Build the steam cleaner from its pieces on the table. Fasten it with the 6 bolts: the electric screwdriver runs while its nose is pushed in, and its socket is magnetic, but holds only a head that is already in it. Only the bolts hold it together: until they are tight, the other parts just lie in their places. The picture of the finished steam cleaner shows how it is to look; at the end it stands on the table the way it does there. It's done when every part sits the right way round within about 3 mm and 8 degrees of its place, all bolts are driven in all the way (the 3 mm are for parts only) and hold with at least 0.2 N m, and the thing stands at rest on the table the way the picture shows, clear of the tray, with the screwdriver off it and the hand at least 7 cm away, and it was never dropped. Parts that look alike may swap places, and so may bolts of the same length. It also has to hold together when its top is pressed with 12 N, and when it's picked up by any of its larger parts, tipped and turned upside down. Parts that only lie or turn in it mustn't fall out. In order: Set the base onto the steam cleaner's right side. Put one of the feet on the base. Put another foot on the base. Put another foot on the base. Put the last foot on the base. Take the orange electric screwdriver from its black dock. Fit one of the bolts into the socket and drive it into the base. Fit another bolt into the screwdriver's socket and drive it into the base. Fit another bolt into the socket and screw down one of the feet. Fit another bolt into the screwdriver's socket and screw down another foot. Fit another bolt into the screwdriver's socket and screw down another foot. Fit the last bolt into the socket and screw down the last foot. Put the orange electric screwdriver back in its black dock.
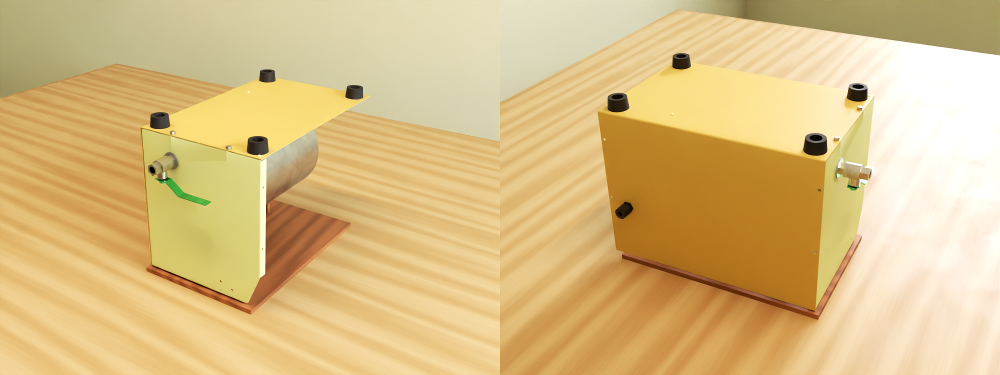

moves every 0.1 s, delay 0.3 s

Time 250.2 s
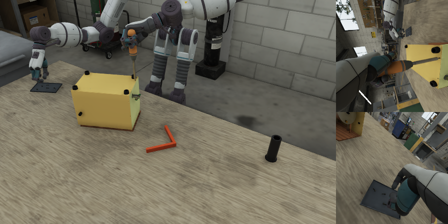C536 R329697608500600500480500402004t524541633i526576635m509555593e396670721 L456619529451549428584503446000t584382598i531461589m508460575e609555573

hold
hold
hold
hold
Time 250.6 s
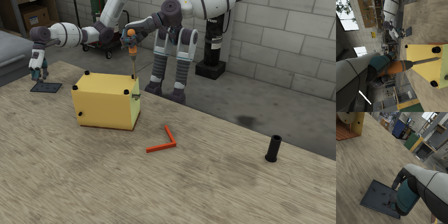C536 R329697608501600500480500402004t524541633i526576635m509555593e396670721 L456618529451549428584503446000t584382598i531461589m508460575e609554573

hold
hold
L500500500
hold
Li500499492
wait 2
L500499500
L500500500
hold
L500498501
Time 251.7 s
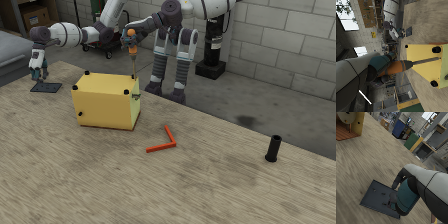C536 R329697608500600500480500402004t524541633i526576635m509555593e396670721 L456618529451549428584503446000t584382598i531461589m508460575e609555573

L500494500
L500490500
L499488500
L497491501501501498500
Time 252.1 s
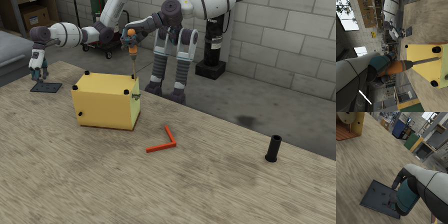C536 R329697608500600500480500402004t524541633i526576635m509555593e396670721 L456618529451549428584503445000t584382598i531461589m508460575e609555573

L495495500501500496500
L493500499502500494500
L491505498503500491500
L490506498503500490500
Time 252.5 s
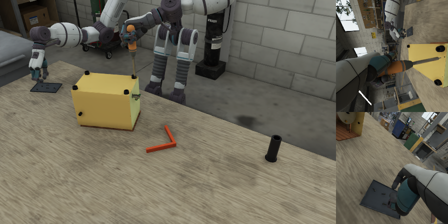C536 R329697608500600500480500402004t524541633i526576635m509555593e396670721 L455614529451549428583502445000t584382598i531461589m508460575e608550573

L489507499504500489500
L491506499504499491500
L494503499502499493500
L498503501
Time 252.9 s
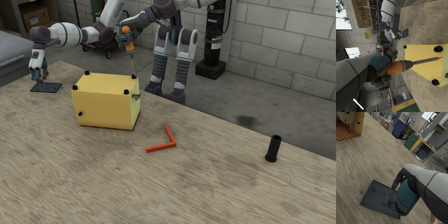C536 R329697608500600500480500402004t524541633i526576635m509555593e396670721 L452617528457557430583494444000t584382598i531461589m508460575e598536571

L499500500
L500500500501500499500
hold
hold
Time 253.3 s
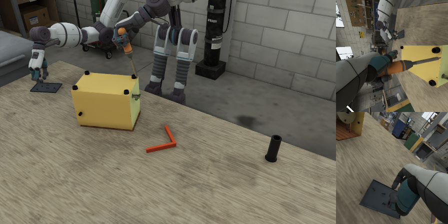C536 R329698608501600500480500402004t524541633i526576635m509555593e396670721 L449618528462561431583488445000t584382598i531461589m508460575e587524570

hold
hold
hold
hold
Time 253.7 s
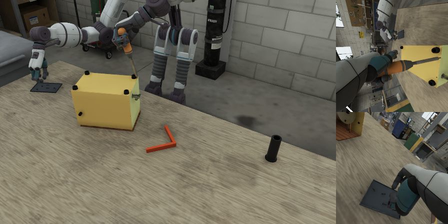C536 R329697608500600500480500402004t524541633i526576635m509555593e396670721 L449618528462562431582488445000t584382598i531461589m508460575e586522570

hold
hold
hold
hold
hold
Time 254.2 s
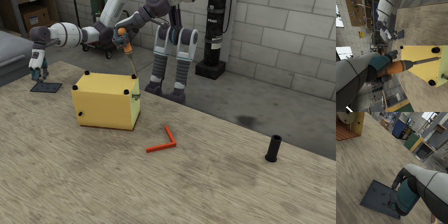C536 R329697608500600500480500402004t524541633i526576635m509555593e396670721 L449618528462562431583488445000t584382598i531461589m508460575e586522570

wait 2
L500499501
hold
L498502501
L496504500
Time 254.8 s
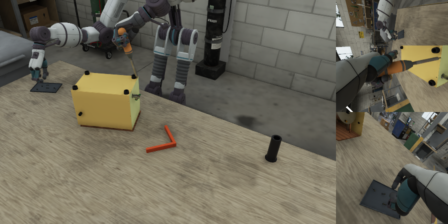C536 R329697608500600500480500402004t524541633i526576635m509555593e396670721 L449618528462562431583488445000t584382598i531461589m508460575e586522570

L495505499
L495505499
L497506501
L500505501
L501503501
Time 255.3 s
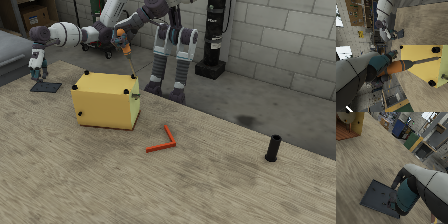C536 R329697608500600500480500402004t524541633i526576635m509555593e396670721 L448620527463562431583488445000t584382598i531461589m508460575e585524569

hold
hold
hold
hold
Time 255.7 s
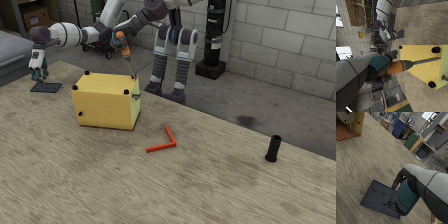C536 R329697608500600500480500402004t524541633i526576635m509555593e396670721 L447622527463562431583488445000t584382598i531461589m508460575e584526568

L500500500
L499500500
hold
L499499499
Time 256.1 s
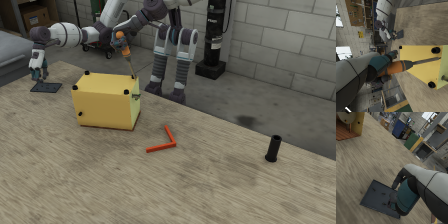C536 R329698608501600500480500402004t524541633i526576635m509555593e396670721 L447622527463562431582488445000t584382598i530461589m508460575e584526568

L499499499i501499492
hold
L499500500
L498500500
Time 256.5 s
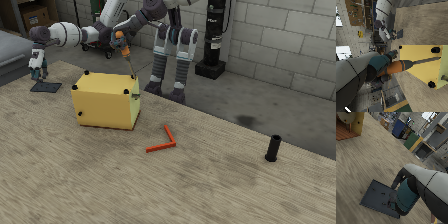C536 R329697608500600500480500402004t524541633i526576635m509555593e396670721 L447622527463562431582488445000t584382598i531461589m508460575e583525568

L499499500
L503498501500500503500
L508497502499500506500
L513498503498500508500
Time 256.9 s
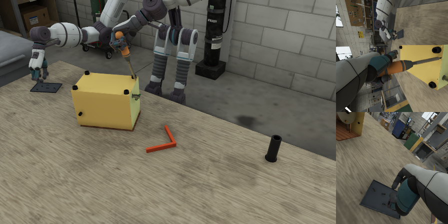C536 R329697608500600500480500402004t524541633i526576635m509555593e396670721 L446622527463562431582488445000t584382598i531461589m508460575e583525568

L514498503498500508500
L513499503498500508500
L512499503498500508500
L512500503497500508500
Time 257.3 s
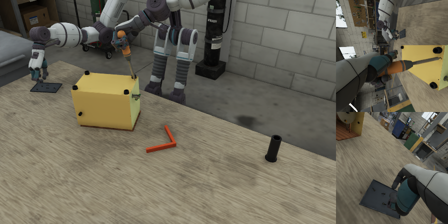C536 R329697608501600500480500402004t524541633i526576635m509555593e396670721 L449621528459559430583493445000t584382598i531461589m508460575e592535568

L512499503497500507500
L509500502498501505500
hold
L500501500
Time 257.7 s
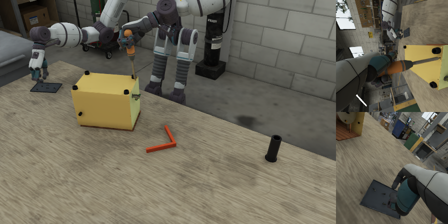C536 R329698608501600500480500402004t524541633i526576635m509555593e396670721 L454619529453552429584500445000t584382598i531461588m508460574e605550571

L499500499
hold
hold
hold
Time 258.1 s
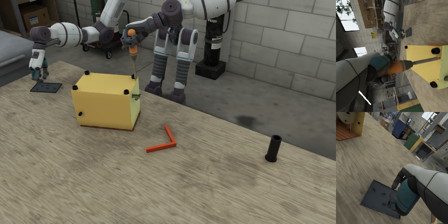C536 R329697608500600500480500402004t524541633i526576635m509555593e396670721 L456619530451550428583503445000t584382598i531461588m508460574e609554573

hold
hold
hold
Le504513501
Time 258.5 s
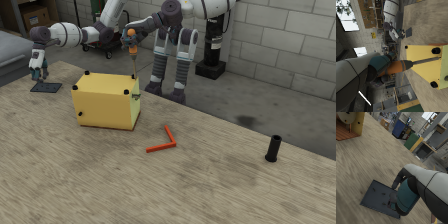C536 R329697608500600500480500402004t524541633i526576635m509555593e396670721 L456618530451550429583503445000t584382598i531461588m508460574e609554573

L501500500e504513501
L501500499e503507501
L500499499e501503500
L499499500e501502500
R500502501500500500500 L500500501e500502500
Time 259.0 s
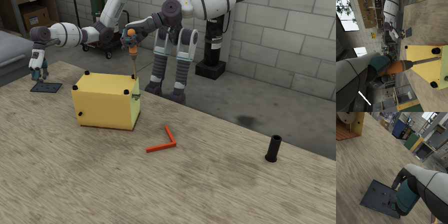C536 R329698608500600500480500402004t524541633i526576635m509555593e396671721 L456619530451550429583503445000t584382598i531461588m508460574e610556573

Le500500501
R501501500 Le500501500
Le500500500
L500500500e499499499
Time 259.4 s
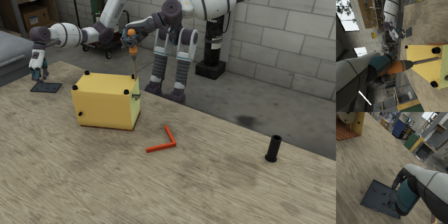C536 R329697608500600500480500402004t524541633i526576635m509555593e396671721 L456618530451549428583503445000t584382598i531461588m508460574e610556573

L499495500e499495500
R500502501 L499495500e499494500
L499487500e499489501
L499490501e497485500
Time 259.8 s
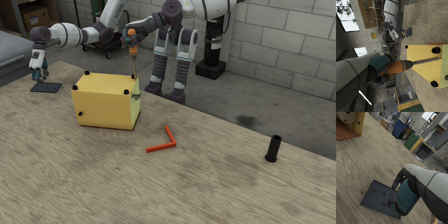C536 R329697607500600500480500402004t524541633i526576635m509555593e396671721 L456618529450549428583503445000t584382598i531461588m508460574e610557573

L496493500501499497500
L493497498502499494500
L490503497503500492500
L489505497503500491500
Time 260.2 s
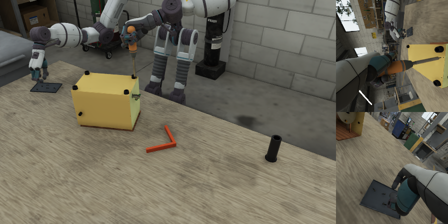C536 R329698608500600500480500402004t524541633i526576635m509555593e396671721 L456615529450549428583503445000t584382598i531461588m508460574e610553574

L489505497503499490500
L490505498503499490500
L493504498502499492500
L496503499502499495500
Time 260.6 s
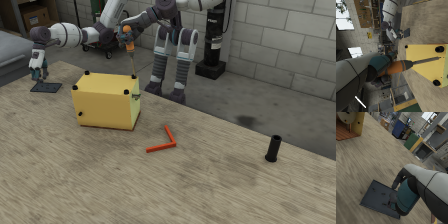C536 R329697608500600500480500402004t524541633i526576635m509555593e396671721 L452616528457556429583495445000t584382598i531461588m508460574e597536570

L498501500
hold
hold
hold
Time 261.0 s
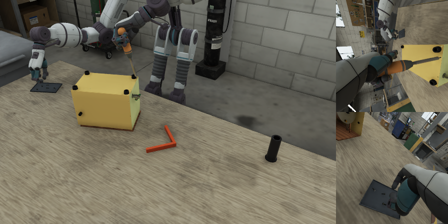C536 R329698608500600500480500402004t524541633i526576635m509555593e396671721 L449618527462561430583489446000t584382598i531461588m508460574e589528570

L500500501
hold
hold
hold
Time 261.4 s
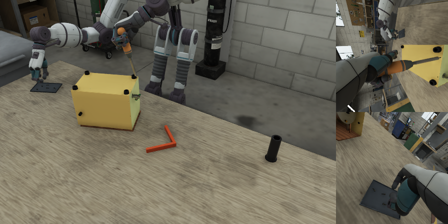C536 R329697608500600500480500402004t524541633i526576635m509555593e396671721 L449618527463561430583489446000t584382598i531461588m508460574e588527570

hold
hold
hold
hold
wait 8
